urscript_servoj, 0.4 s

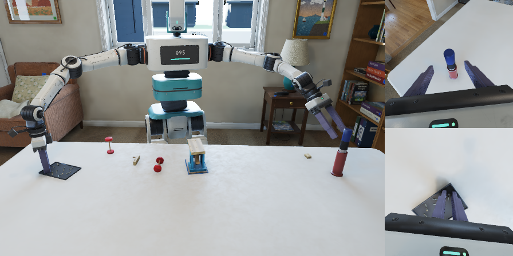R joints 80 69 -115 48 -68 62 53, 410 -656 15, -1 0 -100, -98 -21 1, 16. L joints 77 54 -81 62 -129 51 -131, 700 552 187, 62 35 -71, 48 -88 -1, 89. Torso joints 372. Base. Camera 1511 -279 642, -89 22 -40, 24 97 0
servoj([1.3956, 1.1989, -2.0114, 0.8374, -1.1902, 1.0907, 0.9249]) # right
rq_move(223) # right
servoj([1.3501, 0.9482, -1.4147, 1.0845, -2.2456, 0.8984, -2.2895]) # left
rq_move(77) # left
set_torso([0.372])
set_base([0.000, 0.000, 0.0000])

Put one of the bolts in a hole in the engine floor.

servoj([1.3872, 1.1912, -2.0109, 0.8291, -1.1839, 1.0859, 0.9226]) # right
rq_move(231) # right
servoj([1.3508, 0.9472, -1.4148, 1.0847, -2.2467, 0.9000, -2.2888]) # left
set_base([0.000, 0.000, -0.0001])
